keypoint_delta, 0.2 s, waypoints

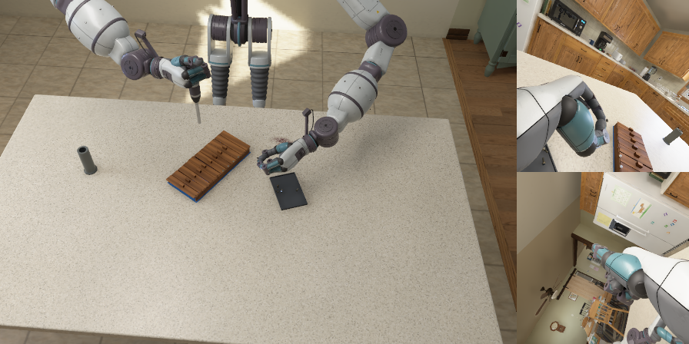R -110 861 1102, 96 -15 25, 25 1 -97, 0, tips 86 116 98, 31 46 82, 7 43 72. L 11 1242 1059, -90 41 14, 19 9 98, 0, tips 24 -49 133, 28 -65 135, 9 -55 86. Base. Camera 1376, 1 77 63, 100 -1 0

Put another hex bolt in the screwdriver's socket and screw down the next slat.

R516498500500502500500502500t497502500i501502496m500504497 L488505509485466489488467489t500499499i500502499m500500500 B500500500
